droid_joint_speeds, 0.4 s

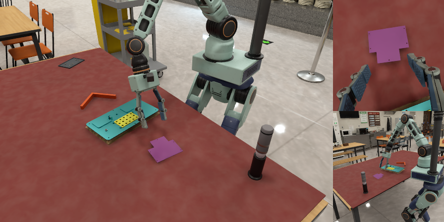R joints 19 35 10 110 32 37 62, 520 20 101, 12 39 -91, 98 -17 6, 80. Torso joints 329. Base. Camera 1086 568 671, -63 -54 -56, -65 76 -1

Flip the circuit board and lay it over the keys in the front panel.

[-0.02, 0.07, 0.03, 0.04, 0.14, -0.13, 0.09, 0.42, 0.000, 0.000, 0.000, 0.000]
